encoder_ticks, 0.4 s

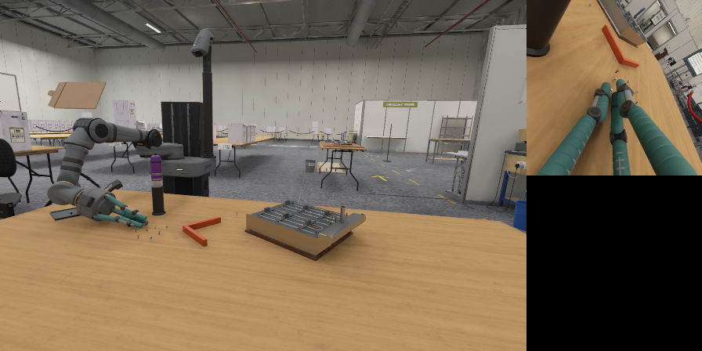R joints 9 -4 74 83 53 92 -95, 626 229 779, 1 96 -26, -1 26 96, 14. Torso joints 632. Base. Camera 1300 749 1086, -96 -18 -19, -19 98 2
2149,1997,2885,2998,2647,3100,969,14,632,0,0,2048

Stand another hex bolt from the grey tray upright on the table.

2161,2000,2868,3007,2628,3108,972,34,632,0,0,2048
